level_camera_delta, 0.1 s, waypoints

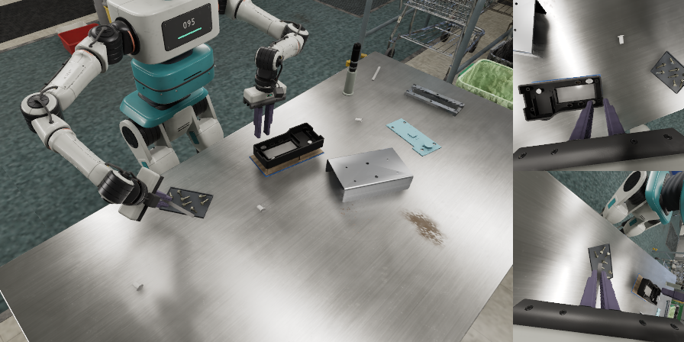R -252 881 767, 22 81 55, 46 -58 67, 8. L 29 848 1041, -4 100 -7, -84 -7 -53, 24. Base. Camera 1745, 1 70 71, 100 -1 0

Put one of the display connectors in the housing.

R541492529510496493497 L482485466489481508505 B500500500
